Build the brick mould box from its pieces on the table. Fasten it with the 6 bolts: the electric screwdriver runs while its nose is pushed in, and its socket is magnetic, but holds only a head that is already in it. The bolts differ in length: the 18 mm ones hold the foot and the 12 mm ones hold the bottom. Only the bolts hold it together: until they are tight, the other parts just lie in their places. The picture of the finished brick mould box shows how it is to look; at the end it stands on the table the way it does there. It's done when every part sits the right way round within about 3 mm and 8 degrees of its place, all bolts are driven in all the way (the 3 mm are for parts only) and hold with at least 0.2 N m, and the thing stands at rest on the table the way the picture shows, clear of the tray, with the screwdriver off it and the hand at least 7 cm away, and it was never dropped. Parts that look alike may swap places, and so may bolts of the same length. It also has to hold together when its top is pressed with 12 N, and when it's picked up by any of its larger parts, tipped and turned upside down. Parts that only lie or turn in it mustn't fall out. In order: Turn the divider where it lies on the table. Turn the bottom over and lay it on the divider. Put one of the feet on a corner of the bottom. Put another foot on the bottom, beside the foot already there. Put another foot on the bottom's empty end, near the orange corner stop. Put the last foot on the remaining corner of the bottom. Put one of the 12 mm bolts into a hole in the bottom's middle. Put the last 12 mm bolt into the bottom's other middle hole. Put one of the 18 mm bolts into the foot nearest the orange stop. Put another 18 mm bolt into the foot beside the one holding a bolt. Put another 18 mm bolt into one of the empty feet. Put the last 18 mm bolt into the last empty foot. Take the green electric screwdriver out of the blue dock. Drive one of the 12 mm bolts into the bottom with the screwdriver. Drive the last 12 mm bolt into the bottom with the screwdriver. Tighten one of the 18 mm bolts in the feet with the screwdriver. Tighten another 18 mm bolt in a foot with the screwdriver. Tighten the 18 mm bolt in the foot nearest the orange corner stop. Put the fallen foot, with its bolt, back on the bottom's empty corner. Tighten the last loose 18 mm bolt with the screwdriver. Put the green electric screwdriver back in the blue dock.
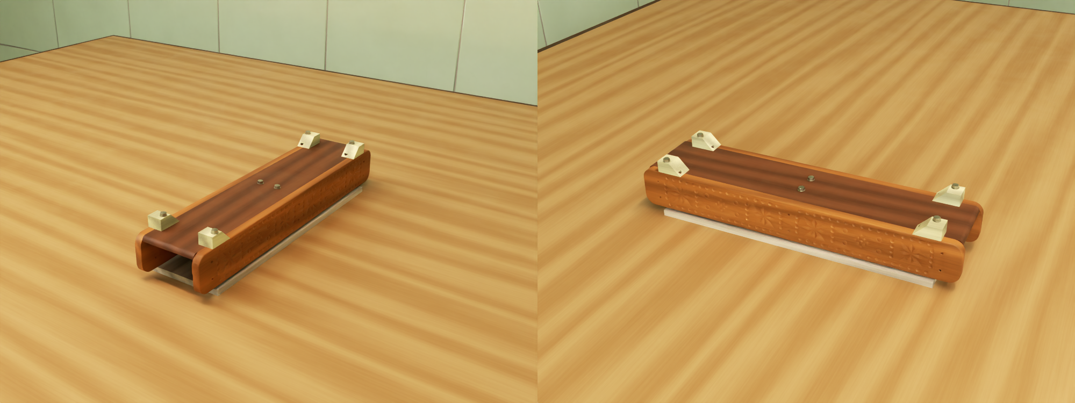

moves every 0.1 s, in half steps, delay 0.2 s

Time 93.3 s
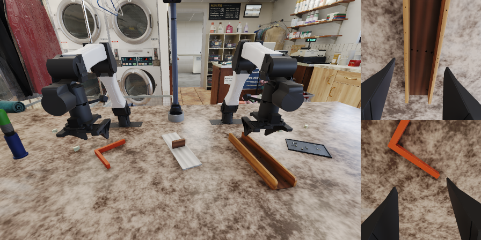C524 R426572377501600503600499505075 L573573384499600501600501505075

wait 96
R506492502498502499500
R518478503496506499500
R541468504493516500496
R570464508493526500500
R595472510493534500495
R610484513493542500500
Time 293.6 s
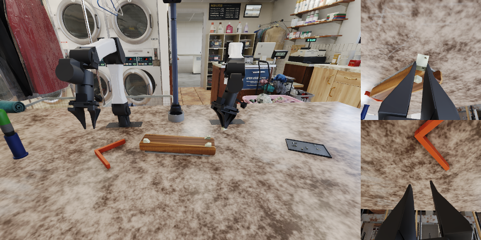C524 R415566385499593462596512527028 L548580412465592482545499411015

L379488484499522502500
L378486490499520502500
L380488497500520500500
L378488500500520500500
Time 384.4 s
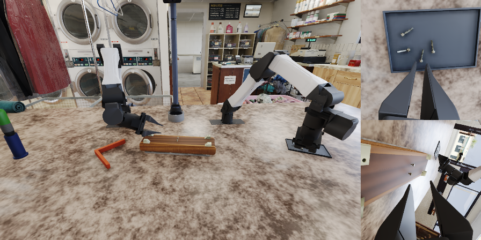C524 R484574398592537511529415545028 L631592394519595523580498441014

hold
L504512508
hold
hold
hold
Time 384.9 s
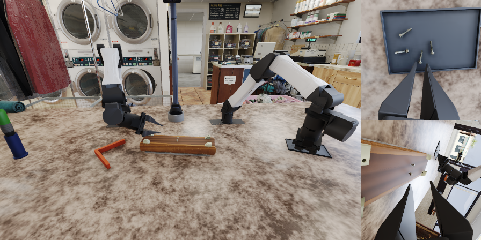C524 R484574398592537511529415545028 L632593394519595523581498441014

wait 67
L504512505
L504518508506502499500
L508524510506504499500
L508526510
L506526509504504501500
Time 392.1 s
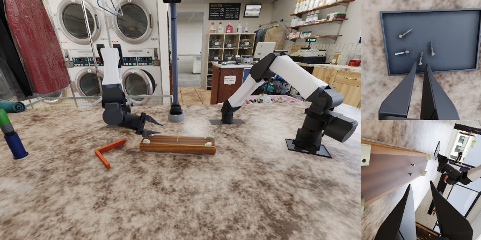C524 R484574398592537511529415545028 L632594394520595524580498440014

L505522506
L504518508
L503516507
L503514507
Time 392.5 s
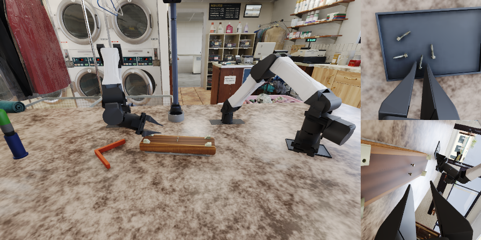C524 R484574398592537511529415545028 L632596395520595524579499439014

L504514508504502501492
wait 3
L503514507
hold
hold
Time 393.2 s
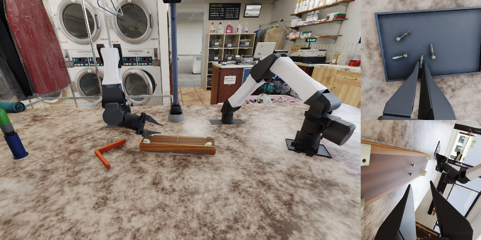C524 R484574398592537511529415545028 L632596395520595524579499439006

hold
hold
hold
hold
hold
hold
hold
hold
hold
hold
hold
hold
hold
hold
L503514507504500501500
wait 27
R498498499500500500500 L500506503503502500500
R490486490495502504500 L491482491499504502500
R474482482489502512500 L477460481494508505500
R448492476487500522500 L447454471488514514500
R424506476484496533500 L418458460483518517500
R402512480484492545500 L399470452480522522500
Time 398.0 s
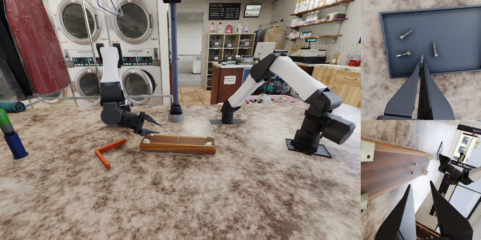C524 R481574397590542510533418546028 L629594394517596524578501437006

R389514484483488549500 L391484453480524525500
R387510487483488549500 L385492462483526527500
R398506490482490543500 L382494466485526529500
R412506490484492537500 L378494469487526530500
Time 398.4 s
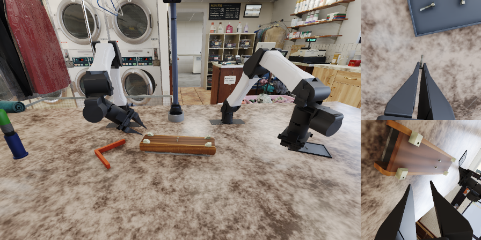C524 R460575394572569508552438559028 L608591384503600509567505426006

R428502489487494530500 L375494469485526529500
R444496490488496524500 L374494471485526529500
R460494491489496516500 L373492475485526529500
R476492496 L378490479487526530500
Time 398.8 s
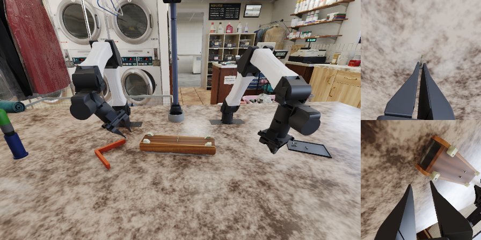C524 R448578393558581507560452564028 L588591379487599503555510417006

R488492496 L379486481487528530500
L379478481487528530500
L372474484485528531500
L370476487488526531500
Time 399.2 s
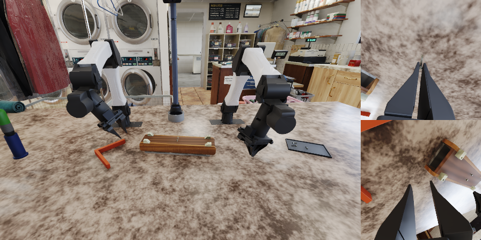C524 R444578392554584505562457566028 L566590375469595500538513408006

L369480489488526531500
L370482495488526531500
L371484500490526532500
L373478504493526531500
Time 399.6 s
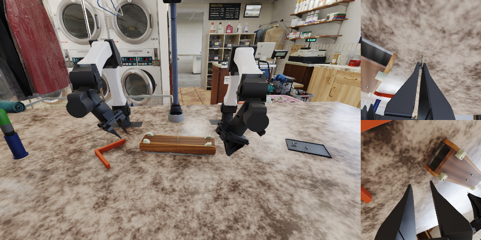C524 R444578392554584505562457566028 L539588374449586503518514403006

L375476508495524531500
L375476511495524531500
L378480515498526530500
L376480521498528530500
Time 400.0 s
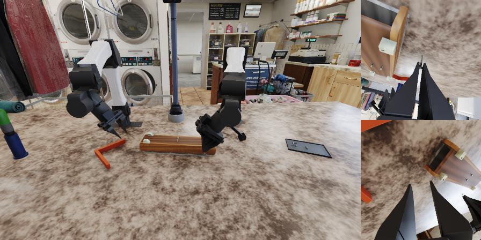C524 R444578392554584505562457566028 L517583376434575509499511401006

L375478522497528532500
L374476527495528531500
L376474528495530531500
L379474533495530531500
